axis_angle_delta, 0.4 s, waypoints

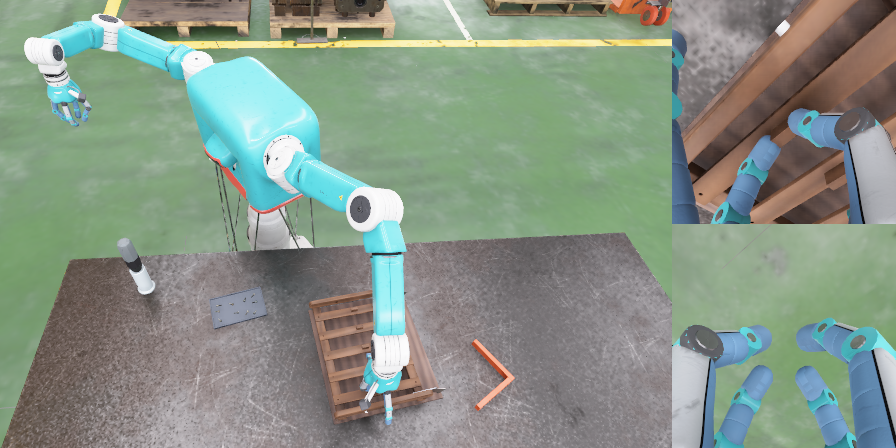R 442 -320 271, 1 -1 -100, 92 -39 1, 26, tips 0 -20 123, 20 0 123, 0 20 123, -20 0 123. L 130 793 52, 0 1 -100, 93 -38 -1, 12, tips 0 13 122, 75 0 122, 0 -13 123, -83 0 119. Base. Camera 477 1020 1105, -41 -51 -76, -81 58 4

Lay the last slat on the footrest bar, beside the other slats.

right position: 0.0 -0.1 0.0; gripper: 2.7; index: 0.0 0.0 0.0; middle: 0.0 0.0 0.0; ring: 0.0 0.0 0.0
left position: -0.1 0.1 -0.2; rotation: -0.25 -0.79 0.56 1.0; gripper: 0.0; thumb: 0.0 -1.3 -0.7; index: 0.0 0.0 0.0; middle: 0.0 1.8 -1.0; ring: -0.2 0.0 -0.2
base: 0.0 0.0 0.0
